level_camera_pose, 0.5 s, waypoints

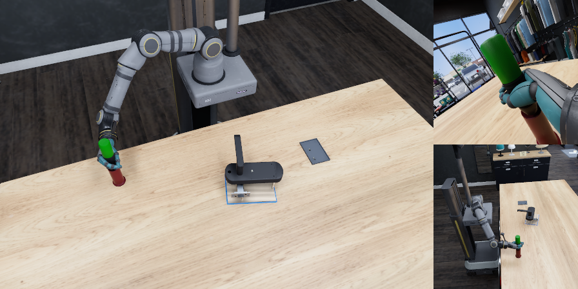R -329 895 613, 75 20 -63, -63 -11 -77, 0, tips 14 41 101, 19 48 102, 4 34 101. Base. Camera 1789, 0 79 62, 100 0 0
R418724403575520437437489423000t500500500i500500500m500500500 B500500500

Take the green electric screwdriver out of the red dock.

R418714404t492512494i500496499m501504504
